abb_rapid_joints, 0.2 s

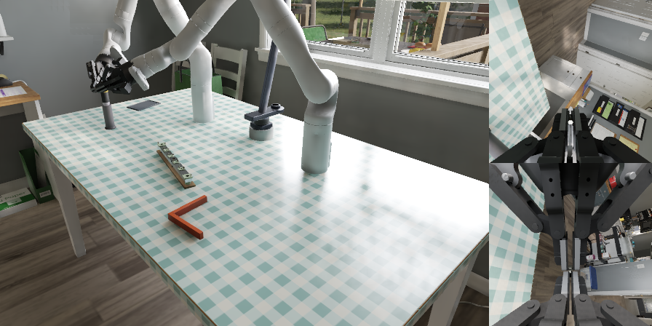R joints -27 28 5 127 -91 67 -139, 536 -283 1011, 62 69 -38, 53 0 85, 2. L joints 68 38 18 102 -19 -23 -110, 528 -238 1016, 69 -60 -41, 53 3 85, 5. Camera 981 1032 1339, -59 -68 -44, -76 65 -1
T_ROB_R: MoveAbsJ [-26.6,28.4,4.7,127.2,-91.1,67.0,-139.5], vmax, fine, tool0;
T_ROB_R: g_MoveTo 1.8;
T_ROB_L: MoveAbsJ [68.0,37.9,17.7,102.2,-18.7,-23.4,-109.6], vmax, fine, tool0;
T_ROB_L: g_MoveTo 5.1;

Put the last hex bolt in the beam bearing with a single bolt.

T_ROB_R: MoveAbsJ [-26.6,28.4,4.7,127.1,-91.0,67.0,-139.6], vmax, fine, tool0;
T_ROB_R: g_MoveTo 16.9;
T_ROB_L: MoveAbsJ [68.1,38.0,17.7,102.3,-18.8,-23.5,-109.6], vmax, fine, tool0;
T_ROB_L: g_MoveTo 0.3;
